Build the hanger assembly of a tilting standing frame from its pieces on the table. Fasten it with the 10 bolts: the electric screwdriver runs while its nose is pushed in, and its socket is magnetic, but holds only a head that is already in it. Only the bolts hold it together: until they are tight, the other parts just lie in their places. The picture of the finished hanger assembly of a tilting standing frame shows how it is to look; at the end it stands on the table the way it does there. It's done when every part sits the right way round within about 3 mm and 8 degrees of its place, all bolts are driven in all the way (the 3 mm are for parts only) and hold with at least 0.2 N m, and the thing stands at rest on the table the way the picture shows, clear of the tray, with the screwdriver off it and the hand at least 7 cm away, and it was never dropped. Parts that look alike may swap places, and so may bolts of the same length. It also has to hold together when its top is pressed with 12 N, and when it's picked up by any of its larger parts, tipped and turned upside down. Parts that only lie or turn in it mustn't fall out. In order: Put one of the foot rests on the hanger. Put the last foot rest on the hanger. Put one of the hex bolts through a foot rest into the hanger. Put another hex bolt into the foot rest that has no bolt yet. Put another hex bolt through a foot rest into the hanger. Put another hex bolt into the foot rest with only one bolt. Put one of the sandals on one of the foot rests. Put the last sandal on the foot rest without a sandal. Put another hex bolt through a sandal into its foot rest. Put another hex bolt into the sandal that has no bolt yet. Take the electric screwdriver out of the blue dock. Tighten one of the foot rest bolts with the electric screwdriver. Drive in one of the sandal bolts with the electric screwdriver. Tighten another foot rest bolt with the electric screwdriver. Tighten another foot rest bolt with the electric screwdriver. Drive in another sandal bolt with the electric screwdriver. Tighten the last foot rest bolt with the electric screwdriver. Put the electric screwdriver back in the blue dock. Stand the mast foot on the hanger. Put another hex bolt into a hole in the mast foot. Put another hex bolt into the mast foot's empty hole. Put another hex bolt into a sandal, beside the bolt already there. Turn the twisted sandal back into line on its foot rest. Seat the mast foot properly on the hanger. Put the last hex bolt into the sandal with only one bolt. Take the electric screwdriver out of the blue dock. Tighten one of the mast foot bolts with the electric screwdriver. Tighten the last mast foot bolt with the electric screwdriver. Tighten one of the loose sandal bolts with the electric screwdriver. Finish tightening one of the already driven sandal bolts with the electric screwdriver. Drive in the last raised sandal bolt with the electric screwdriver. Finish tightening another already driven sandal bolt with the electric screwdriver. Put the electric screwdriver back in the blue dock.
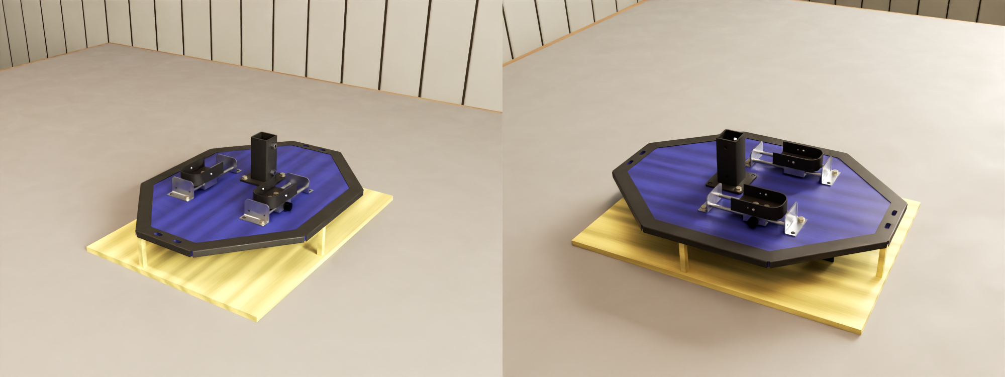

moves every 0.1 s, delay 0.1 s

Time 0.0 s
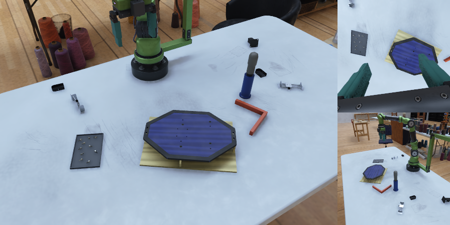C543 R472605439501600500587499549094e473563515

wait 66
R494505503500504500500
R486512506500509500500
R477521510500515500500
R470527514500520500500
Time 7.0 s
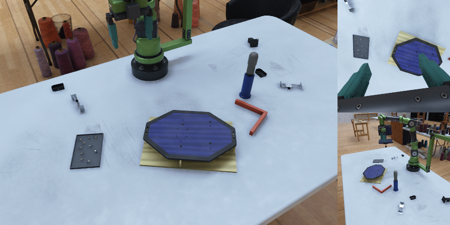C543 R468609441501600500591499541094e473562517

R464531517500523500500
R462533517500524500500
R463535517500524500500
R464536517500524500500
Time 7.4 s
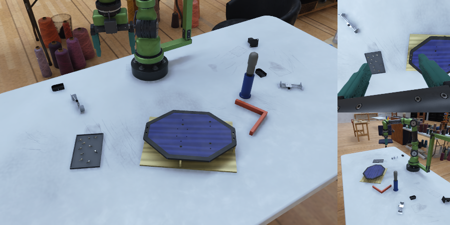C543 R453622448501600500600499508094e472562523

R465536516500524501500
R465537515500523501500
R465538515500523500500
R466539515500522500500
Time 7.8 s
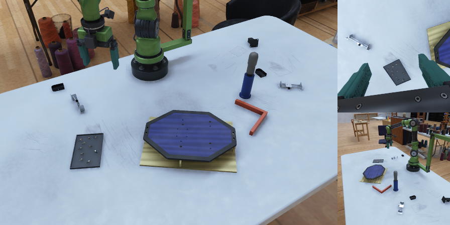C543 R438638454501600500596499473094e470562523

R468541514500522500500
R469542513500521500500
R468541514500521501500
R468539515500521501500
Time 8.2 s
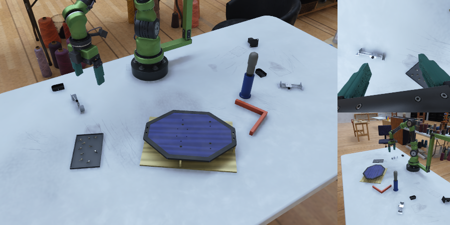C543 R424656460501600500583499444094e467563516

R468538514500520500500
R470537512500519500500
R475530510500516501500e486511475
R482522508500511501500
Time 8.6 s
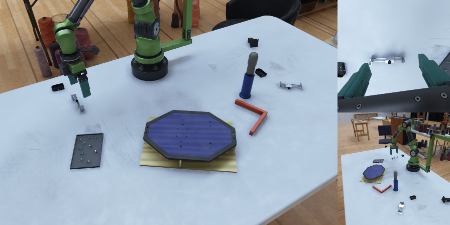C543 R409674466501600500560500420094e458568502

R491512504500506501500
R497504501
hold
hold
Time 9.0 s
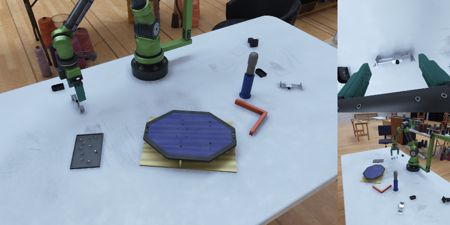C543 R407677467500600500556500417094e457569499

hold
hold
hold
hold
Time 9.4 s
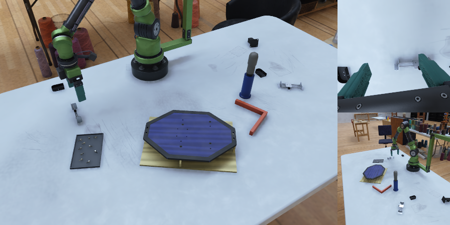C543 R407677467500600500556500417094e457569499

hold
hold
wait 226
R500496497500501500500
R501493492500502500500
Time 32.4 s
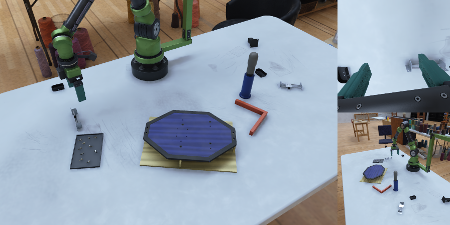C543 R407677467500600500556500417094e457569499

R504495480500504500500
R506501469500507500500
R507504464500508500500
R507505463500508500500
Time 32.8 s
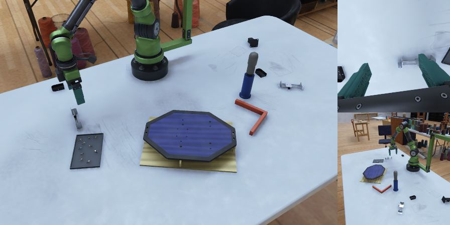C543 R408675459500600500551500414094e458570496

R506505470499506500500
R504504479499504500500
R502502489
R501500496500501500500
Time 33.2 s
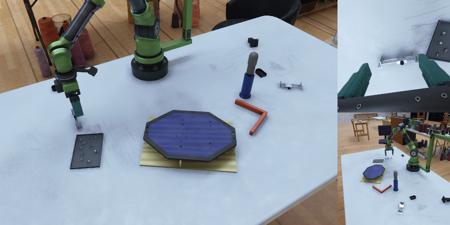C543 R411677447500600500542500409094e458574488

hold
R500500501
hold
hold
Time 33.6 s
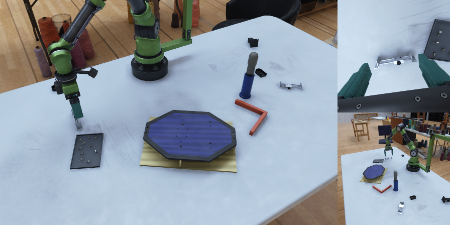C543 R411677446500600500542500409094e459575488

hold
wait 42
R500506500
R500512500
R500517500
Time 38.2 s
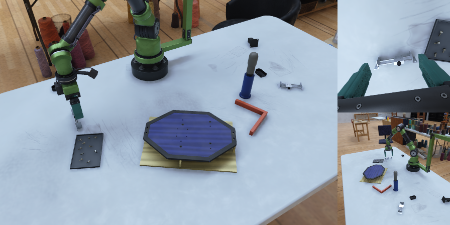C543 R411679446500600500542500409094e458575488

R499518500500499501500
R499517500
R500515500
R500513500
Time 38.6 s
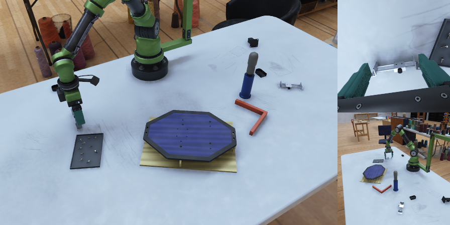C543 R411686446499600500543501410094e457578484

R500511500
R500507500
hold
hold
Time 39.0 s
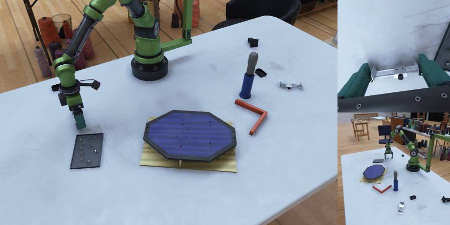C543 R411690446499600500543501410094e455580482

R500500500500500500479
hold
hold
hold
hold
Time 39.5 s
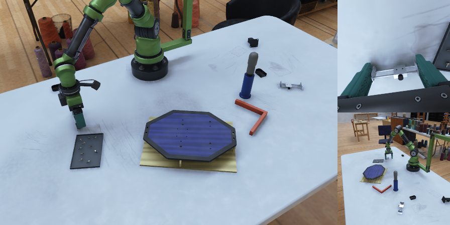C543 R411691446499600500543501410083e455580482

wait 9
R500496500500501500500
R501488500
R506483500500506500500
R516486501500515500500
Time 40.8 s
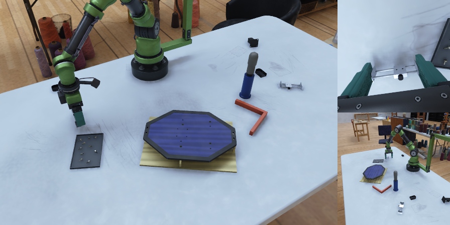C543 R411687446499600500541501409083e456579483

R522493502500522500500
R525497502500525499500
R525499502500526499500
R525500502499526500500
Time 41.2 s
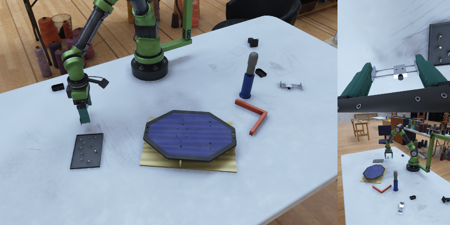C543 R421684447500600500509500400083e463575485

R525501503500526500500
R524503503500525499500
R519507503500520499500
R510513502500511500500
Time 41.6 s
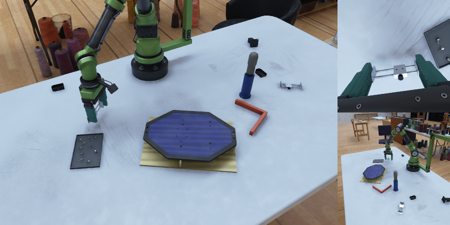C543 R431685448501600500472500404083e471574487

R503513501500505500500
hold
R500502500
R500500500
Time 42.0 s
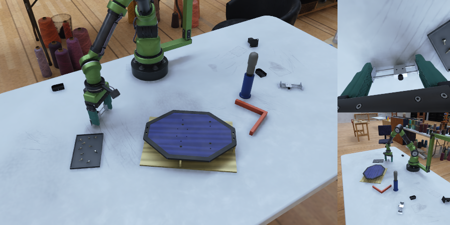C543 R433689448501600500465500406083e472575485

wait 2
R500500500
R500501500
hold
R500502500
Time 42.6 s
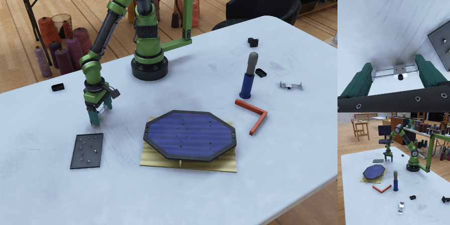C543 R433690448501600500465500406083e472575485

hold
R500501501
R500501501
R500501500
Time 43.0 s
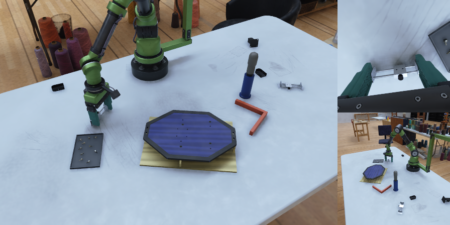C543 R433690448501600500465500406083e472576484

R500502500
hold
R500500500
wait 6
R500500500500500500514
R500500500500500500508
hold
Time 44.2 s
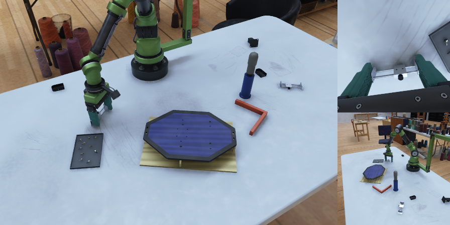C543 R433690448501600500465500406083e472576484

hold
hold
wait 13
R500498500
R500491500
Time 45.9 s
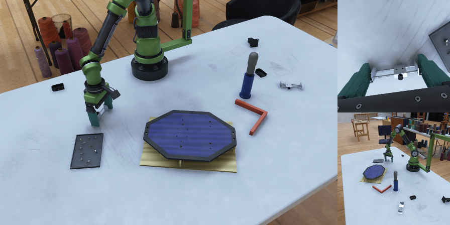C543 R433690448501600500465500406091e472576484

R500483500500500501500
R500478500500500502500
R502479500502500505500
R503485499505500512500
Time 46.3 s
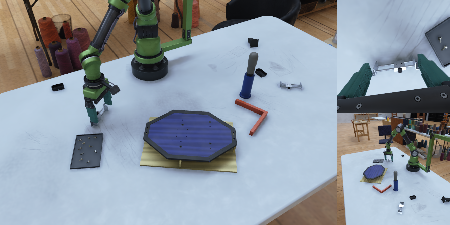C543 R433684449499600500465500406091e473573488

R504492498507500518500
R505496498508500521500
R505496499507500520500
R504496498505500516500
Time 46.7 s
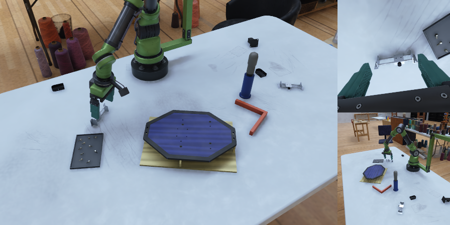C543 R434680448476597509465500406091e486574489

R503497499503500511500
hold
hold
hold
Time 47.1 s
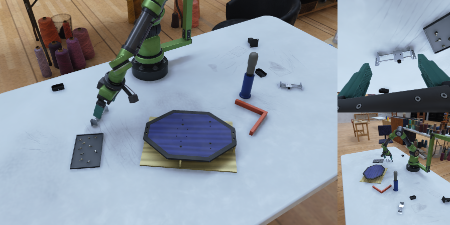C543 R436678448460591514466499406091e496577488

hold
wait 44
R500502500
R499509500501500500500
R498516500
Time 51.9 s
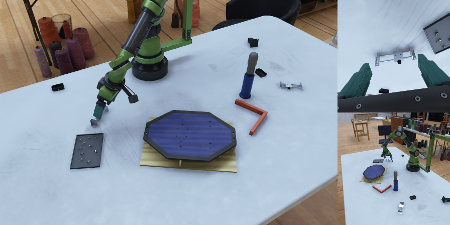C543 R436679448460591514466499406091e496577488

R497518500501501500500
R497518501
R496515501
R496513502
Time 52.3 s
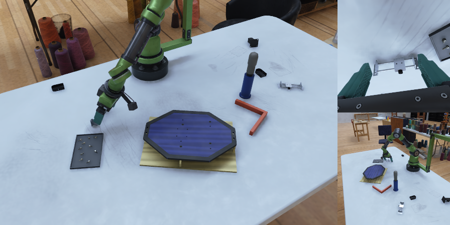C543 R434687448461591515465501406091e496582482

R496512501
R496510501
R497505501
hold
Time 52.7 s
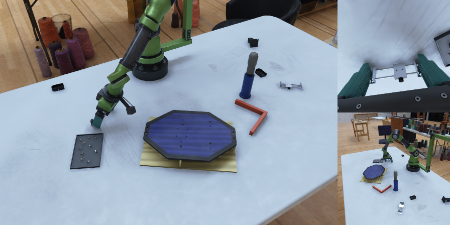C543 R433691448461591515465500406091e495584478

R500500500
R500500500500500500482
hold
hold
hold
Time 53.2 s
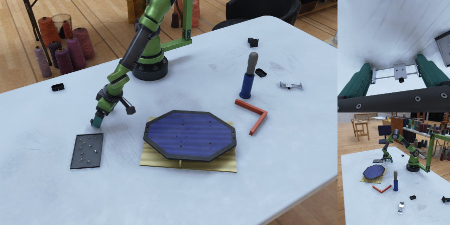C543 R432692448461591515465500406084e495584478

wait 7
R500499500
R501492500500500499500
R502483500499500497500
R506484498496500490500
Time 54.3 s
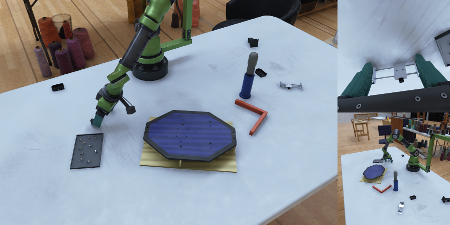C543 R433690449461591515465501406083e495584479

R512492496493500481500
R515498494491500475500
R516500494490500473500
R516500493490500472500
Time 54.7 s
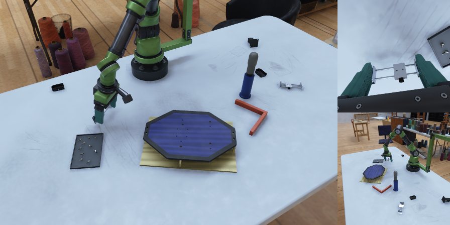C543 R437686447484599507465501406083e482575486

R516500493490500472500
R516499494489500472500
R516499494489500473500
R516498494490500473500
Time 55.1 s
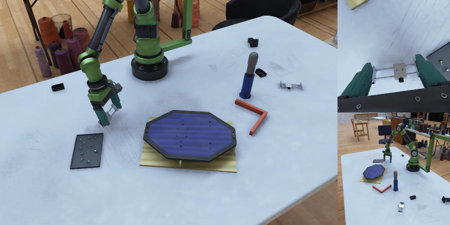C543 R444686444525596492465501406083e465573488

R516497494490500472500
R516496494489500472500e473519485
R515496495489500472500e479524478
R514497495490500473500e480528476
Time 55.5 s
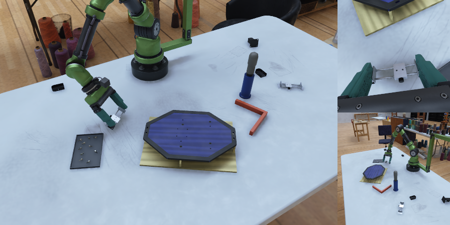C543 R451685442561576478466500406083e452579485

R512499496491500474500e478531478
R509505497493500481500e482529480
R505512499495500489500e490525483
R503511500498500495500
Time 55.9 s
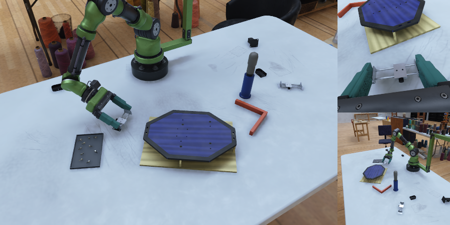C543 R455685440583546470466500406083e444591475

R501505500
hold
hold
hold
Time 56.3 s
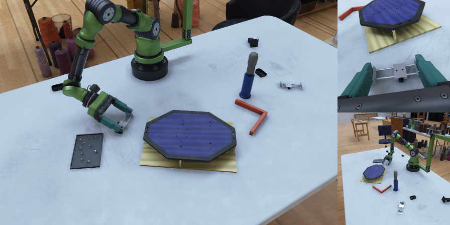C543 R456688440585542469466500406083e443595472

hold
R500501500e503502497
R501502500
R501502499e505504494
R500502499
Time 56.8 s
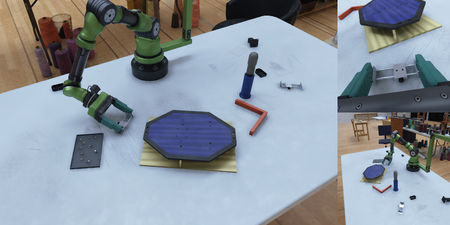C543 R456688440585542469466500406083e443596472

R499502500
R499502500e502503497
R499503500
R500500500
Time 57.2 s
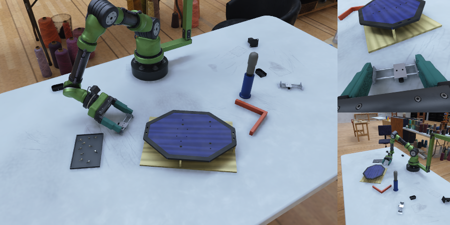C543 R456688439585542469466500406083e445597470

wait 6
R500500500500500500514
R500500500500500500508
hold
hold
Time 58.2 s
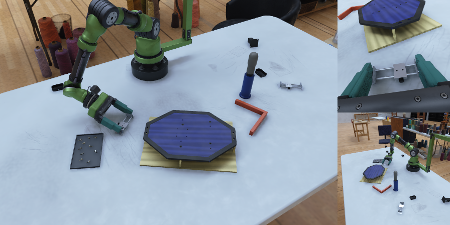C543 R456688439585542469466500406083e445597470

hold
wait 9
R499500501
R492496503
R485491505500500501500
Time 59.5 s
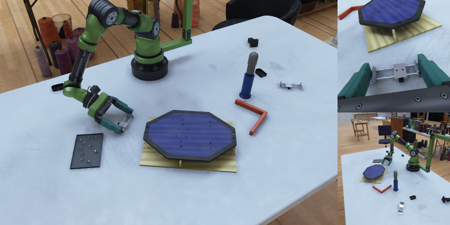C543 R456688440585542469466500406091e445597470

R486486505501500505500
R492483503503500510500
R499486501506499517500
R503492499509499524500
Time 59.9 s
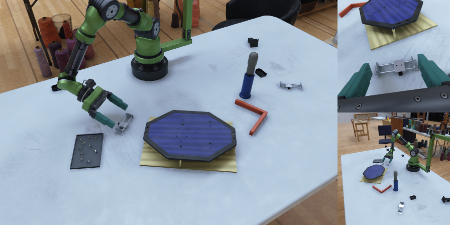C543 R451683441582549470466499406091e447591474

R505496498510500528500
R505496498510500529500
R504495498510500528500e553481519
R503495499510500527500
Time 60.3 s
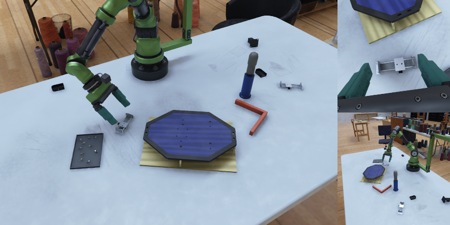C543 R453680441556580479466499406091e469579480

R502495499508500522500
R502495499506500516500
R501497499503500509500
hold
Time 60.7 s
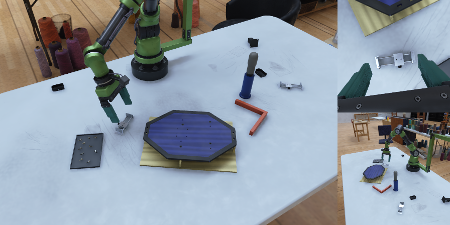C543 R454678441527596490466500406091e485575486

hold
hold
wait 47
R500502500
R500509501501501500500
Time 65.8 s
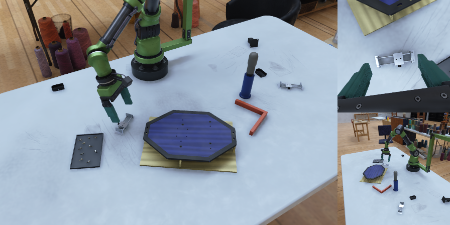C543 R454678440525596490466499406091e486575487

R499515501
R500518501
R501519500500501500500
R502517499
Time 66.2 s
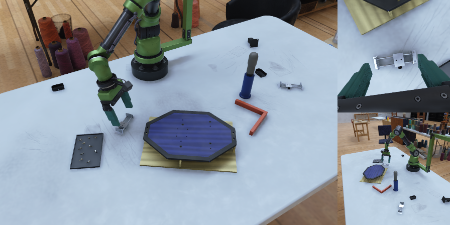C543 R454683441525596491466500406091e486578483

R502514499
R502512499
R502510499
R501506499
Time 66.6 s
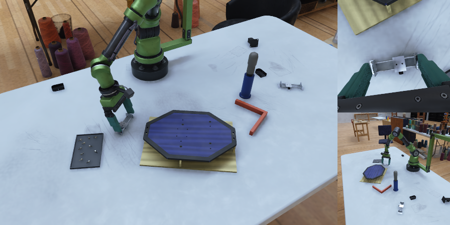C543 R455690440525596491465500406091e486581479

hold
hold
R500499500500500500482
hold
hold
